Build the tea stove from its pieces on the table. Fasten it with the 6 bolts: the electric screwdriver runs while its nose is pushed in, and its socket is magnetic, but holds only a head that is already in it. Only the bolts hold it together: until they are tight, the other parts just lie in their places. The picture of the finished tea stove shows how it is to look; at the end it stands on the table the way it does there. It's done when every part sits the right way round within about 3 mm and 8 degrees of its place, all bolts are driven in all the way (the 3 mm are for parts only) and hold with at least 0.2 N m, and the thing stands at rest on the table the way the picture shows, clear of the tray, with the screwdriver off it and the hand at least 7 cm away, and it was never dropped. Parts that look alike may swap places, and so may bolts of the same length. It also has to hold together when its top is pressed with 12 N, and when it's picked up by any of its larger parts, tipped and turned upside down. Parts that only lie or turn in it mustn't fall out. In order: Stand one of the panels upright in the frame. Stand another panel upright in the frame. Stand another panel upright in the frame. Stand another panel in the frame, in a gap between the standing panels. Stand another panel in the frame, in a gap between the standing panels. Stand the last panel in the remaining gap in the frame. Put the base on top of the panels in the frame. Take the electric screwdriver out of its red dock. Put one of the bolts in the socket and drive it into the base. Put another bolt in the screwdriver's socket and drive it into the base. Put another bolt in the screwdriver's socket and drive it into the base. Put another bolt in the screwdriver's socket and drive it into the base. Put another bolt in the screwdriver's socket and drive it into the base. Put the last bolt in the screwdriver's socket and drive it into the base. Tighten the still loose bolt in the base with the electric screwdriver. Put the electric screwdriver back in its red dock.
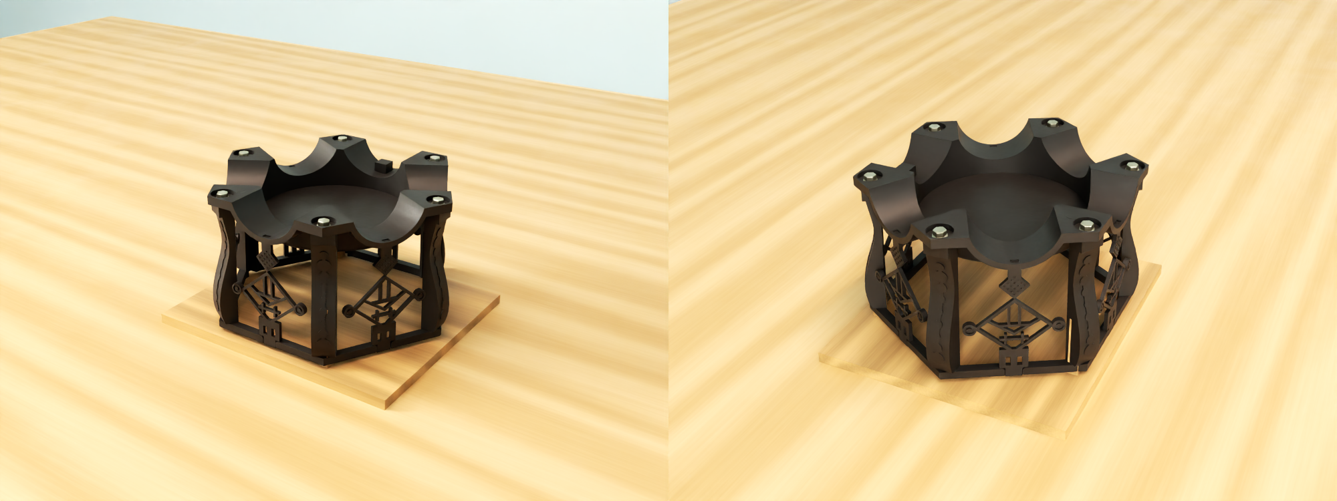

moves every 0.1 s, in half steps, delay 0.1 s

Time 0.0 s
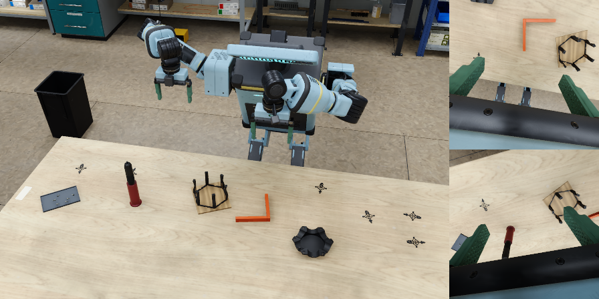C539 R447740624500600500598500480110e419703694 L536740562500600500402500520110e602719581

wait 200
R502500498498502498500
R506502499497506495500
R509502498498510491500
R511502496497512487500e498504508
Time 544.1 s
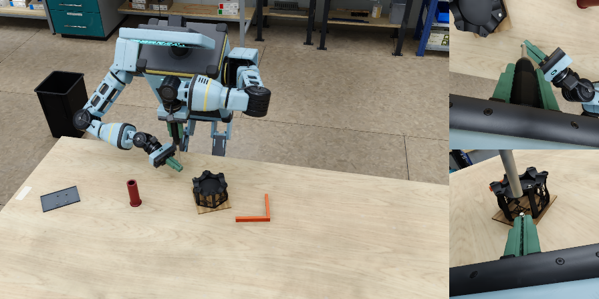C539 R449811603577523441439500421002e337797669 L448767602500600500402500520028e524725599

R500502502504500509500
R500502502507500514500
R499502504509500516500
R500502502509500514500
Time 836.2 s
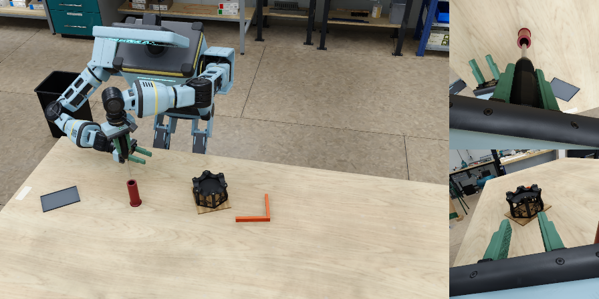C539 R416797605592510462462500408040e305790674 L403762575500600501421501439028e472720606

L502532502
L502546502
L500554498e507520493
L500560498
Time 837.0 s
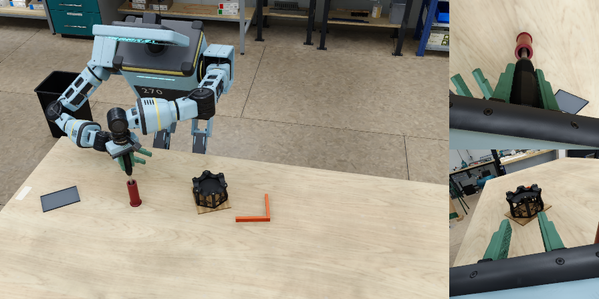C539 R416797605592510462462500408040e306790674 L404784574500600501421501438028e475730604

L502542502
L500528502
L498520502
L500516502
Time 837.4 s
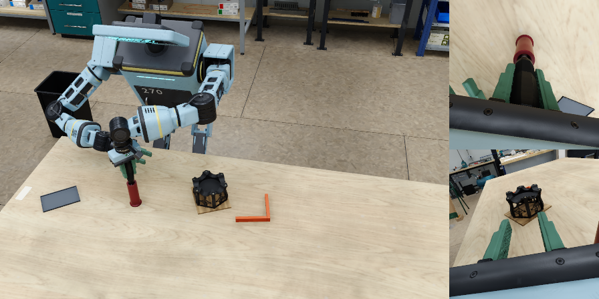C539 R416797605592510462462500408040e306790674 L404792575500600501421501438028e475735603

L502514500
L502510500
L500506500
L500504500
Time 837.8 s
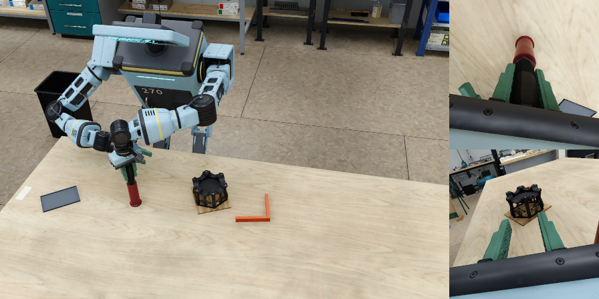C539 R416797605592510462462500408040e306790674 L404795575500600501421501438028e475737603

hold
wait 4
L500500500500500500528
hold
hold
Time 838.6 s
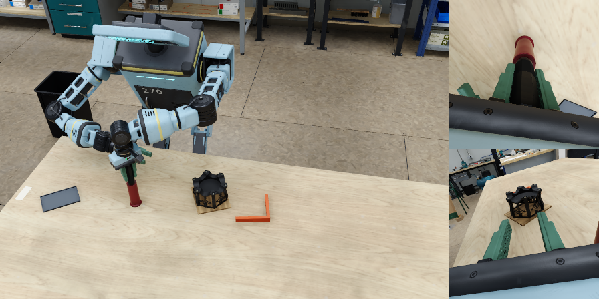C539 R416797605592510462462500408040e306790674 L404796575500600501421501438029e475737603

hold
hold
hold
L500498500
L500490500
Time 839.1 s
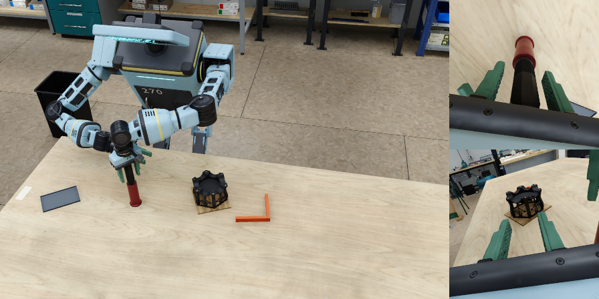C539 R416797605592510462462500408040e306790674 L404796575500600501421501438056e475737603

L500480500
L500462498
L501444496
L500430498
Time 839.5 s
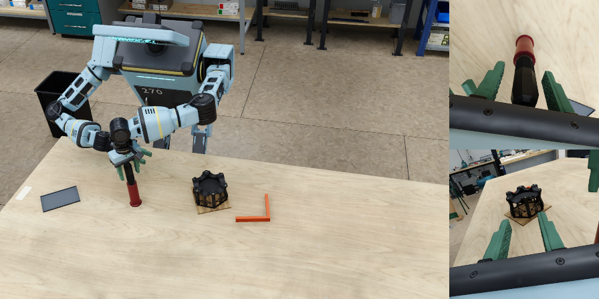C539 R416797605592510462462500408040e306790674 L404791575500600501421501438056e475735603

L502426500
L502430500
L502438500
L500454502
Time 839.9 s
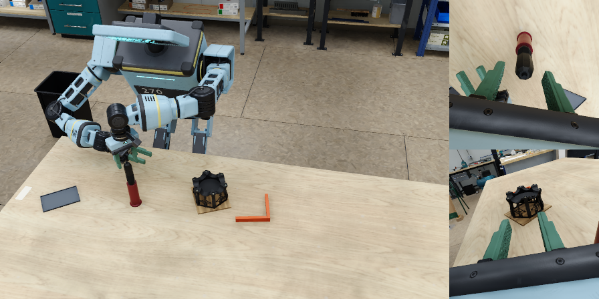C539 R416797605592510462462500408040e306790674 L404776574500600501421500438056e475727604

L498472500
hold
L500498500
hold
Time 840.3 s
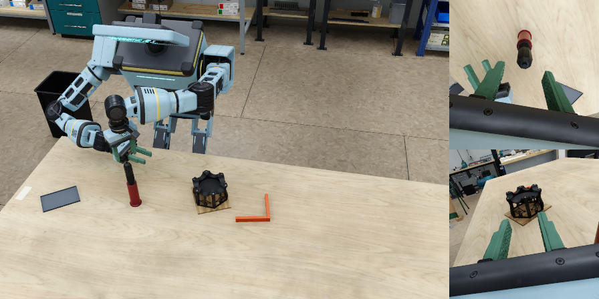C539 R416797605592510462462500408040e306790674 L404769574500600501421501439056e474724605

hold
hold
hold
hold
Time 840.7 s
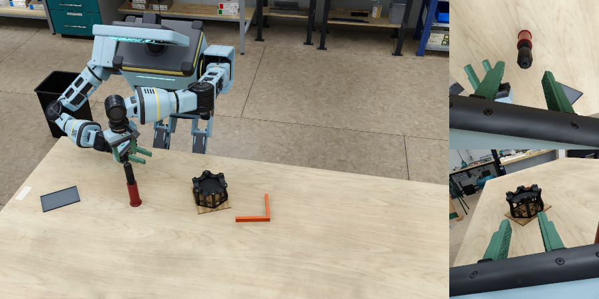C539 R416797605592510462462500408040e306790674 L404769574500600501421501439056e474724605

hold
hold
hold
hold
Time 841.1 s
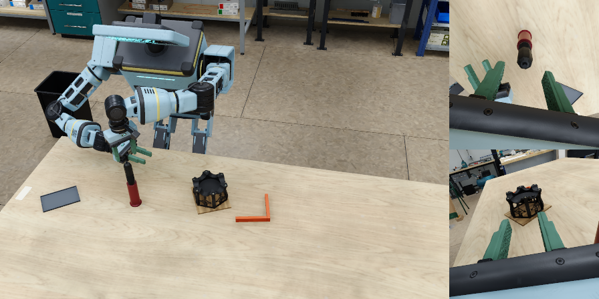C539 R416797605592510462462500408040e306790674 L404769574500600501421501439056e474724605

done
